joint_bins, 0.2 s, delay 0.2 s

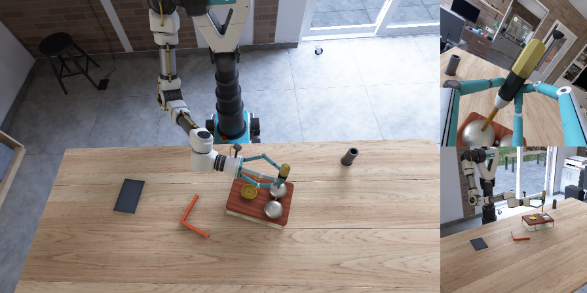R joints 25 9 -30 95 85 -49 32, 603 199 972, 24 97 -6, 97 -24 0, 20, tips 0 -22 197, 4 13 196, -3 13 196. Torso joints 397. Base. Camera 951 65 1808, -49 -9 -86, -2 100 -9

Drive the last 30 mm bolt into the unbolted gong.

128 128 128 128 128 128 128 26 128 129 127 129 129 129 128 129 128 128 128 128 128
